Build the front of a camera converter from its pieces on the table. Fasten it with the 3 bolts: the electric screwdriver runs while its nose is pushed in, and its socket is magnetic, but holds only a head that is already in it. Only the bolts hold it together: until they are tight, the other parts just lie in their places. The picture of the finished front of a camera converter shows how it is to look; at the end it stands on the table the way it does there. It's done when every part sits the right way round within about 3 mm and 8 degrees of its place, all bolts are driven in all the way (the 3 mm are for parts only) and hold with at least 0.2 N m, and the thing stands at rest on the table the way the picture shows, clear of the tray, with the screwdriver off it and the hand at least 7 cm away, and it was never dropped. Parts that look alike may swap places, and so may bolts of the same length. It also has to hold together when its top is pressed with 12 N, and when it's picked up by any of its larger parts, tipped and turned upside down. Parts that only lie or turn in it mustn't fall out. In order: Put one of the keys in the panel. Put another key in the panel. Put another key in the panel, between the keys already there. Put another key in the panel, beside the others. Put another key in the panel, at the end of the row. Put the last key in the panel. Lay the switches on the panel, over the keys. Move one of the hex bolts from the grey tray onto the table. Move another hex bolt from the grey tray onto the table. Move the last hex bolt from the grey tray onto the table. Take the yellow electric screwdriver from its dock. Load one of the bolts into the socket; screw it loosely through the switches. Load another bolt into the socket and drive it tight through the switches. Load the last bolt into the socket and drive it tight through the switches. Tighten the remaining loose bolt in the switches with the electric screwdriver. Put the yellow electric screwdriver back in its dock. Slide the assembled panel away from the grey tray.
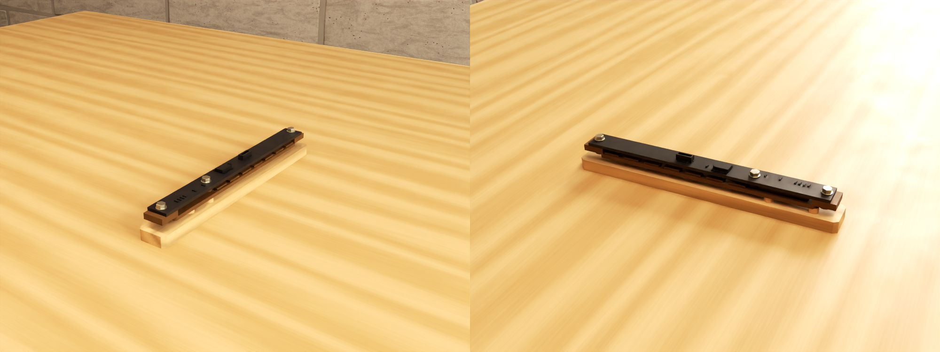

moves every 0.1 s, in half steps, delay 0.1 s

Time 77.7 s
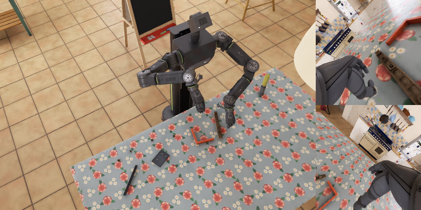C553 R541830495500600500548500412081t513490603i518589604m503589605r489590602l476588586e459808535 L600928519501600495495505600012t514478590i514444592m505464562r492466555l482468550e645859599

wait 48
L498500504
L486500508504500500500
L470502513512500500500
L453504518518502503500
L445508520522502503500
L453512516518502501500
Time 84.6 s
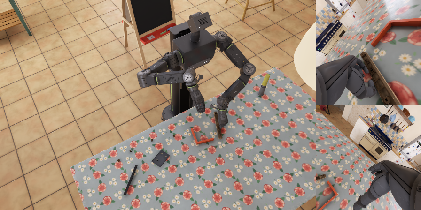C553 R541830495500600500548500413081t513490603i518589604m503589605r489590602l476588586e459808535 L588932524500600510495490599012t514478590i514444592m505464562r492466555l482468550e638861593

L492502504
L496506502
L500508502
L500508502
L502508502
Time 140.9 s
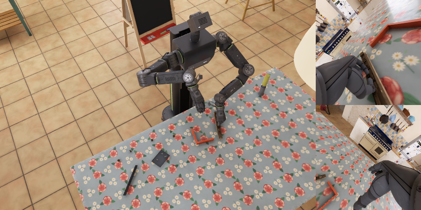C553 R541830495500600500548500412081t513490603i518589604m503589605r489590602l476588586e459807535 L586934528501600496494504600004t514473590i515451592m506462553r491464547l482465543e640872602

hold
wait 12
Lt502495498
hold
hold
Lt501496498
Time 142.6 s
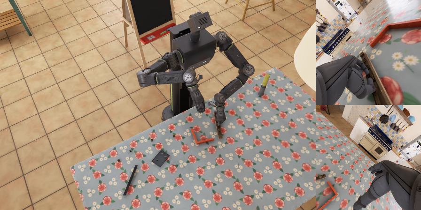C553 R541830495500600500548500413081t513490603i518589604m503589605r489590602l476588586e459807535 L586934529501600496494504600004t515473590i515451592m506462553r491464547l482465543e640872602

hold
hold
hold
hold
hold
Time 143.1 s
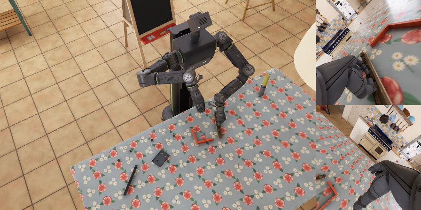C553 R541830495500600500548500412081t513490603i518589604m503589605r489590602l476588586e459807535 L586934529501600496494504600004t515473590i515451592m506462553r491464547l482465543e640872602

hold
hold
Lt500495499
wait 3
L500500502
hold
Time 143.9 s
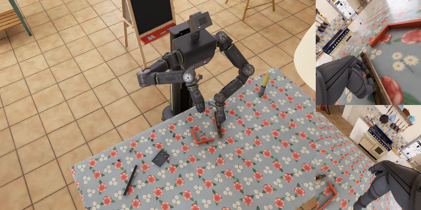C553 R541830495500600500548500412081t513490603i518589604m503589605r489590602l476588586e459807535 L586934529501600496494504600004t515473590i515451592m506462553r491464547l482465543e640872602

hold
hold
Lt501496498i501504498
Lt500499499i500502499
Lt500501500i500499500
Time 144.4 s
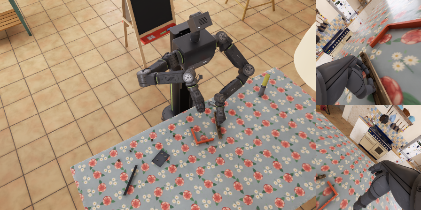C553 R541830495500600500548500412081t513490603i518589604m503589605r489590602l476588586e459807535 L586934529501600496494504600004t515473590i515451592m506462553r491464547l482465543e640872602

Lt500501500
Lt500502500i500498500
Lt500503500i500498499
Lt500505501i500497500
Lt500505501
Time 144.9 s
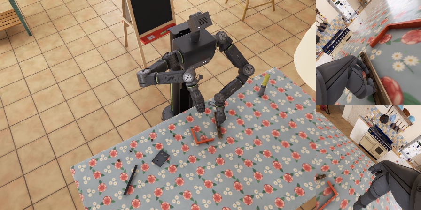C553 R541830495500600500548500412081t513490603i518589604m503589605r489590602l476588586e459807535 L586934528501600496494504600007t515475589i515448591m506462553r491464547l482465543e640872602

Lt500505501
hold
hold
Lt500503502
hold
Lt500503502
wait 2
Lt500504502
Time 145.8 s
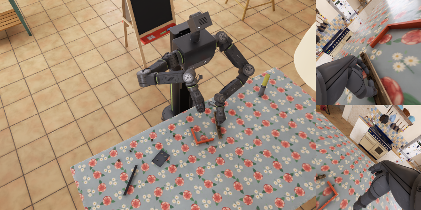C553 R541830495500600500548500412081t513490603i518589604m503589605r489590602l476588586e459807535 L586934528500600496494504600011t514478591i515446592m506462553r491464547l482465543e640871602

Lt500504501
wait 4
Lt500503501
hold
hold
hold
Lt500502501
Lt500502500
hold
hold
Lt500502500
hold
Lt500503500
hold
hold
L502498502t500503501
L502490502t500503501
L508480500t500502502i499497500m500501510r501502509l501502507
L520476493t500498501m500501507r501502506l501502505
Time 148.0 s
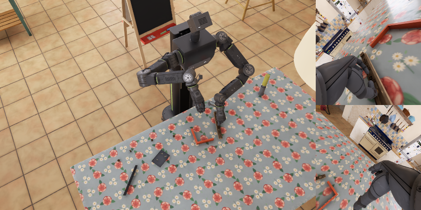C553 R541830495500600500548500412081t513490603i518589604m503589605r489590602l476588586e459807535 L586934528501600496494504600014t514481589i515446592m506462553r491464547l482465543e640871602

L534478487t500496500r500501505
L545482481498500500500t500497500m500500503r500500502l500500501
L547482480l500500502e520476501
L541488483r500500502
L530490487
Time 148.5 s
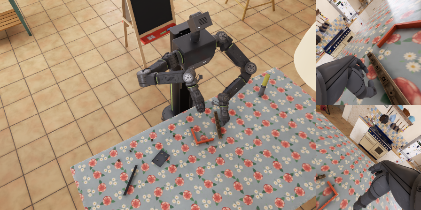C553 R541830495500600500548500412081t513490603i518589604m503589605r489590602l476588586e459808535 L593929525501600495494505600012t514478590i514443592m506464561r492466554l482467548e643868603

hold
hold
L502498502
hold
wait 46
L496500510502500500500
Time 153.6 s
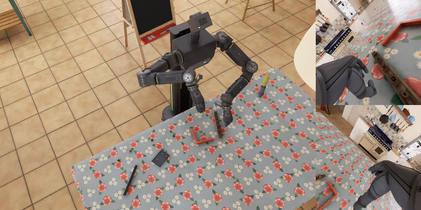C553 R541830495500600500548500412081t513490603i518589604m503589605r489590602l476588586e459808535 L597928523501600495494505600012t514478590i514443592m506464562r492466555l482467550e645866603

L487500522508502500500
L479502537514502500500
L468504549520504501500
L468508551522504501500
L475512541518504501500
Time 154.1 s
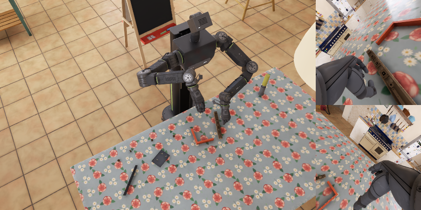C553 R541830495500600500548500412081t513490603i518589604m503589605r489590602l476588586e459808535 L593929530500600504495496600012t514478590i514443592m506464562r492466555l482467550e645866603

L485516526e494500494
L494518514
L498516506
hold
L498502502
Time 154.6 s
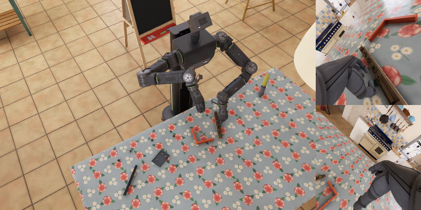C553 R541830495500600500548500412081t513490603i518589604m503589605r489590602l476588586e459808535 L590933534500600510496490599012t514478590i514443592m506464562r492466555l482467550e644866602

L496500502
L492498502
L492498502
L494498502
hold
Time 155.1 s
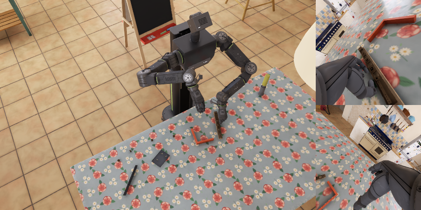C553 R541830495500600500548500412081t513490603i518589604m503589605r489590602l476588586e459808535 L589933534500600510497490599012t514478590i514443592m506464562r492466555l482467550e643867602

L500496502
L502488502
L500486502
L494488500
L492496500
